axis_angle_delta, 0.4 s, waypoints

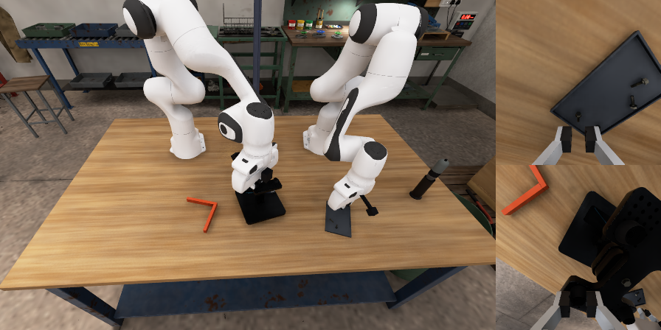R 472 -37 188, 2 1 -100, -72 70 -1, 17. L 477 327 50, 0 0 -100, 43 -90 0, 15. Camera 991 -105 770, -72 5 -69, 6 100 1

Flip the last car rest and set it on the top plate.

right position: 0.0 0.0 -0.1; rotation: -0.44 -0.88 -0.19 0.1; gripper: 3.2
left position: 0.0 -0.1 0.0
